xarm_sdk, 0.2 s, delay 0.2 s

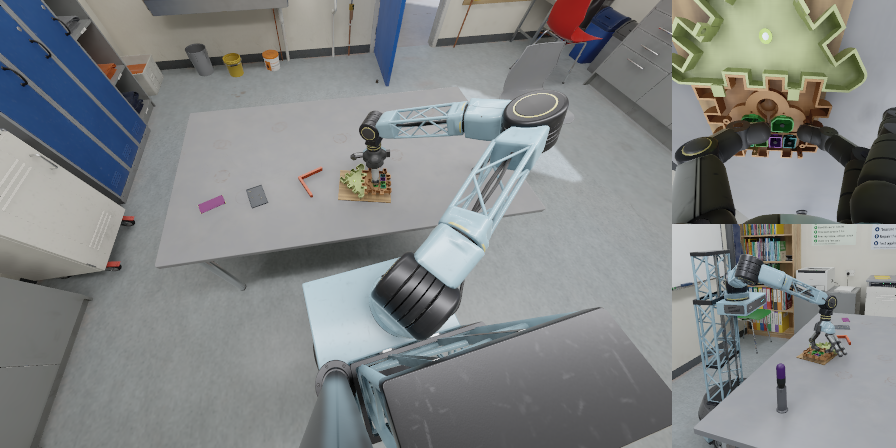R 652 -189 41, -6 -18 -98, 94 -33 1, 32, tips 0 -29 158, 30 124 157, 0 26 161, -30 124 157. Base. Camera 3 186 878, 47 -13 -88, -26 -96 0
arm.set_servo_cartesian([652.5, -189.0, 41.1, 179.6, 10.9, 70.7])
arm.set_gripper_position(178)
arm.move_thumb(0.0, -28.7, 157.7)
arm.move_index(30.3, 124.5, 157.2)
arm.move_middle(0.0, 26.4, 160.6)
arm.move_ring(-30.3, 124.5, 156.9)
base.move(0.0, 0.0, 0.0)

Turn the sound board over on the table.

arm.set_servo_cartesian([653.1, -187.2, 47.3, 179.6, 10.9, 70.7])
arm.set_gripper_position(179)
arm.move_thumb(0.0, -28.3, 157.7)
arm.move_index(30.3, 124.4, 157.3)
arm.move_middle(0.0, 26.6, 160.5)
arm.move_ring(-30.3, 125.0, 156.4)
